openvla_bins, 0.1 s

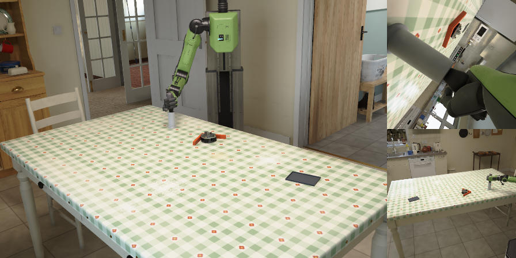R -173 -119 2129, -69 34 -64, 72 24 -65, 0, tips 35 63 103, 20 37 69, 6 35 69, -9 32 64. Base. Camera 686, -5 -95 -32

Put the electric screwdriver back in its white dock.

128 128 128 128 128 128 0 128 122 134 128 126 140 128 128 133 128 127 131 128 128 128
